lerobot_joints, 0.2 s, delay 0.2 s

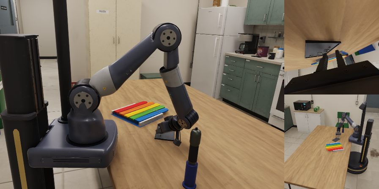R joints -3 57 98 52 65 26, 385 176 36, -36 70 -62, -89 -45 1, 27. Torso joints 472. Base. Camera 234 -770 522, 5 95 -30, 100 -4 4
{"j1.pos": -2.7, "j2.pos": 56.9, "j3.pos": 98.0, "j4.pos": 52.1, "j5.pos": 64.9, "j6.pos": 26.0, "grip.pos": 25, "t1.pos": 471.7, "forward.pos": 0.0, "left.pos": 0.0, "turn_left.pos": 0.0}

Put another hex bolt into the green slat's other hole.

{"j1.pos": -2.6, "j2.pos": 57.3, "j3.pos": 98.2, "j4.pos": 53.0, "j5.pos": 64.2, "j6.pos": 25.7, "grip.pos": 19, "t1.pos": 471.7, "forward.pos": 0.1, "left.pos": 0.0, "turn_left.pos": 0.0}
